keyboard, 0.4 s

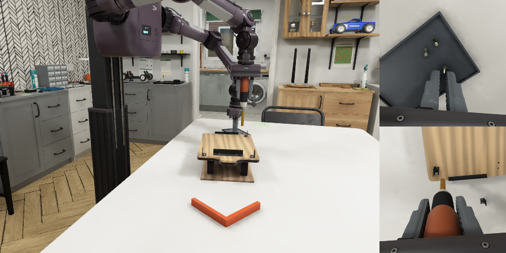R 216 146 1080, 0 100 -1, -99 0 11, 34. L 239 370 1377, 0 100 0, -36 0 -93, 8. Base. Camera 395, 0 25 97, 100 -1 0

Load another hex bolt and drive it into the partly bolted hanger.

R> x34 L> f9
